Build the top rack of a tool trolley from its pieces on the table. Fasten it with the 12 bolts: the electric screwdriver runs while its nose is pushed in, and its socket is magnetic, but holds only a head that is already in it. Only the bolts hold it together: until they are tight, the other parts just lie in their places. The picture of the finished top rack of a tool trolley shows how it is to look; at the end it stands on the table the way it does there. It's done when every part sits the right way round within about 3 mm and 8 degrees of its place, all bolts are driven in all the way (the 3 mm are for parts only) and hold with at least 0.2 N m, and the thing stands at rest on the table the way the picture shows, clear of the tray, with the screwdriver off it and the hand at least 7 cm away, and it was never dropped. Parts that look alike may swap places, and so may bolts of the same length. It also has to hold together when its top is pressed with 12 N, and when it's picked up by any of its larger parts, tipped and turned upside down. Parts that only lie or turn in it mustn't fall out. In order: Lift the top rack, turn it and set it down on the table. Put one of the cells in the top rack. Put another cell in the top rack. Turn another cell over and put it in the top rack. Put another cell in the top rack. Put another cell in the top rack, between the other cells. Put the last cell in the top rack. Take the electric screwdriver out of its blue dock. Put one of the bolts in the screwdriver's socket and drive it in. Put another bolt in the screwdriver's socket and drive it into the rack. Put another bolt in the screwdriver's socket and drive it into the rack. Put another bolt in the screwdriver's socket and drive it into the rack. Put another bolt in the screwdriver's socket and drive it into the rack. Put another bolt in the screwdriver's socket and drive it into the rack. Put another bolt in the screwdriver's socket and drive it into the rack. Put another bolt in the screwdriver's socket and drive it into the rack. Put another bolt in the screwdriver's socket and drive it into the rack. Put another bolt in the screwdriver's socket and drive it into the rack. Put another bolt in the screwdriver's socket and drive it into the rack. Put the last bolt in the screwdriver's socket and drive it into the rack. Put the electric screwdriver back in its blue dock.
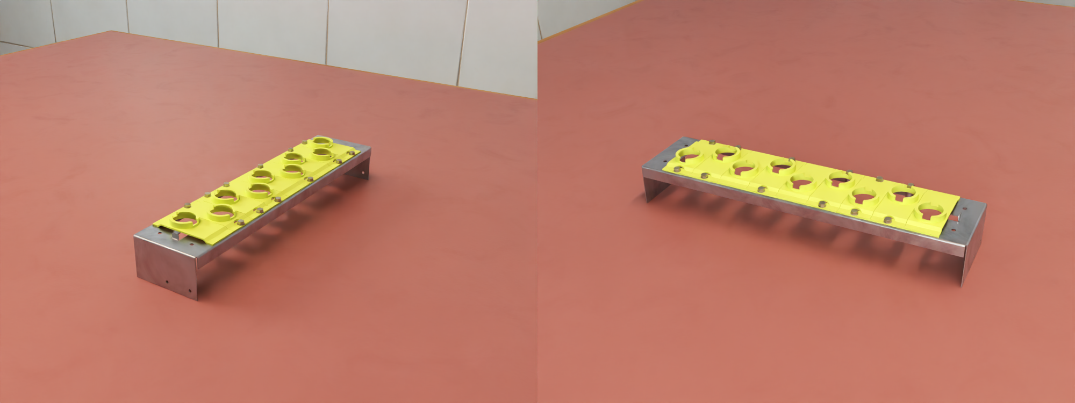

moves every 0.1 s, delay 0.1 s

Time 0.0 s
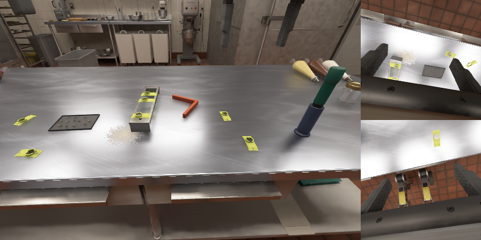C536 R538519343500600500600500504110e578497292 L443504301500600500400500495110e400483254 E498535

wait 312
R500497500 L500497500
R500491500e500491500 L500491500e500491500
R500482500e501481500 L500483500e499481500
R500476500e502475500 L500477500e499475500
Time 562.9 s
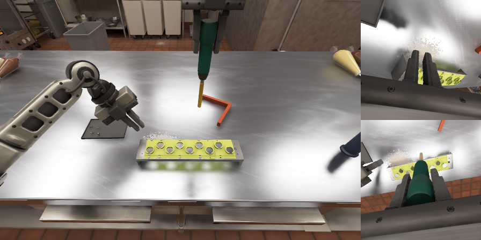C546 R513535341499600502600501499035e569501299 L463595339544590502579460547009e401568280 E500545

L474504509486465509500
L473503509487465508500
L473503508488465508500
L473503508489464509500
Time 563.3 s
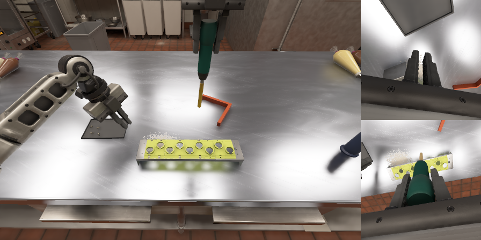C546 R513535341499600502600501499035e569501299 L453596342532595503551480584009e400566281 E500545

L473503508491464509500e502499502
L473503508493464508500
L473504508494463508500
L472503509495463508500
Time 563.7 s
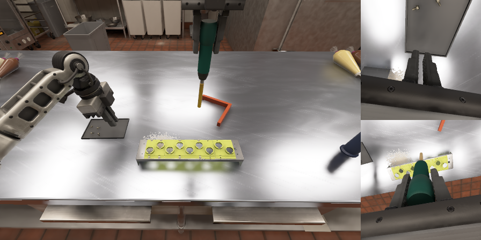C546 R513535341499600502600501499035e569501299 L440598346519598503500497600009e400565282 E500545

L474503508496464508500
L477505507496468508500
L481508506497473507500
L487510504498481505500
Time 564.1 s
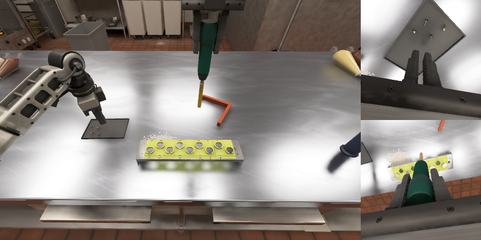C546 R513535341499600502600501499035e569501299 L428600350503600502444500583009e401564284 E500545

L493511502499489503500
L497509500499495501500
L499507500
hold
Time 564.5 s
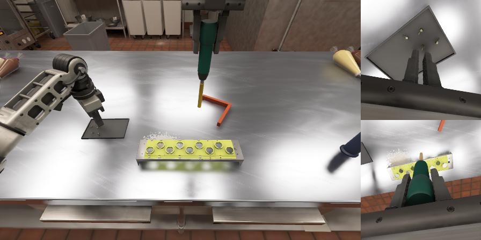C546 R513535341499600502600501499035e569501299 L425604351500600500432500573009e402564284 E500545

hold
hold
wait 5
L500501500
hold
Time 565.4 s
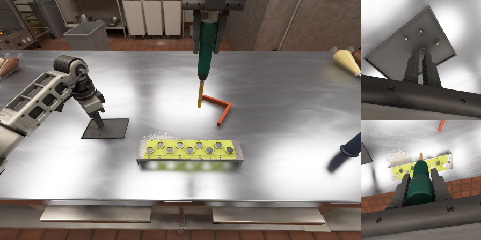C546 R513535341499600502600501499035e569501299 L425605351500600500432500573009e402565284 E500545

L500503499
L499504499
L499505500
L500505500
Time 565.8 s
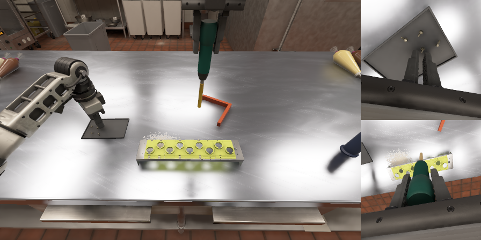C546 R513535341499600502600501499035e569501299 L425606351500600500432500573009e402565284 E500545

L500505500
L500504500
hold
hold
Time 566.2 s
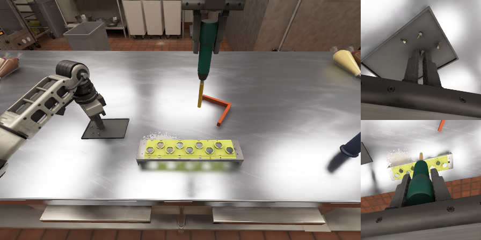C546 R513535341499600502600501499034e569501299 L425608351500600500432500573009e402566283 E500545

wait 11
L500500500500500500497
hold
hold
L500501500500500500497
hold
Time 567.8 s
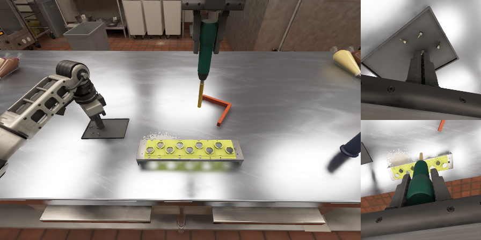C546 R513535341499600502600501499034e569501299 L425608351500600500432500573003e402566283 E500545

hold
L500500500500500500507
hold
L500499500
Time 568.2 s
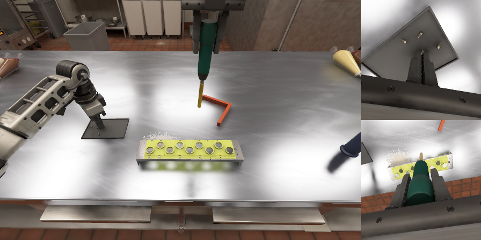C546 R513535341499600502600501499034e569501299 L425608351500600500432500573002e402566283 E500545

L500496500
L501491500501501499500
L503487500502505498500
L507485500502511496500
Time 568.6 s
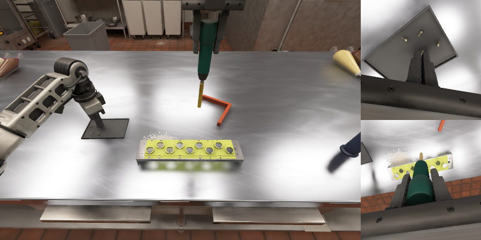C546 R513535341499600502600501499034e569501299 L425604351501600501435500576002e401565283 E500545

L512486499503519494500
L517488499504525492500
L521492498505530489500
L523494497506534488500
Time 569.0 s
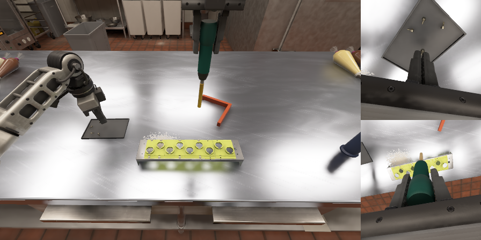C546 R513535341499600502600501499034e569501299 L433599350515599504466501594002e400564283 E500545

L524496496507535488500
L525497496508535487500
L524496496510535487500
L524495496513534488500e502508496
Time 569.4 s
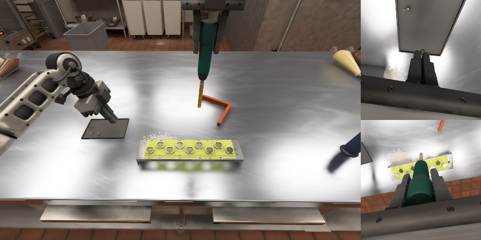C546 R513535341499600502600501499034e569501299 L443598348535594503519490598002e400565282 E500545

L524495497516532488500
L523496497517531488500
L523495497518531488500
L523495497519531488500
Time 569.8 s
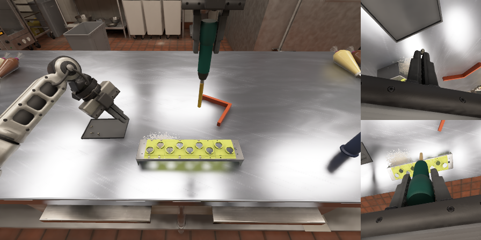C546 R513535341499600502600501499034e569501299 L453596347551586504554465577002e400568280 E500545

L523495497521530488500
L523495497522528488500
L523495497524527488500
L523495497526525488500
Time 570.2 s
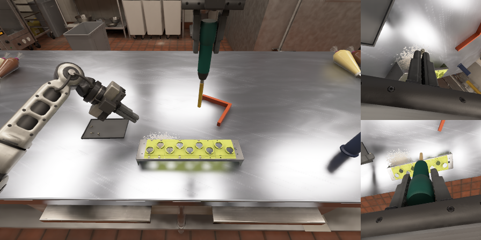C546 R513535341499600502600501499034e569501299 L464593346570572503569432524002e403572278 E500545

L523495497527523488500
R500498500 L523494496528522488500e511514494
R500496500e499493497 L523494496529522488500
R500494499 L523494496530521488500
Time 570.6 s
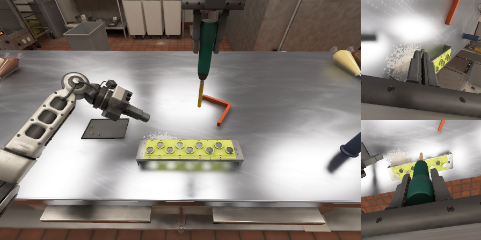C546 R513534341499600502600501499034e569500299 L475591344583556503554421470002e407578276 E500545

R500490499e497490496 L522494497531519488500
R500487500 L521494497531517488500
R499486500 L522494497533514488500
R498488499 L522494497534512488500
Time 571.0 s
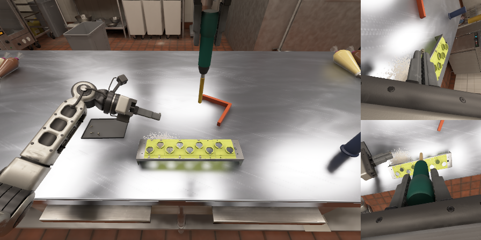C546 R513529341499600502600501499034e567496297 L484588343593538503527440424002e413583274 E500545

R496491499 L522494497535511488500
R493496500 L520494497533510488500
R490502501 L518495497529509490500
R488506500 L515495497525508491500
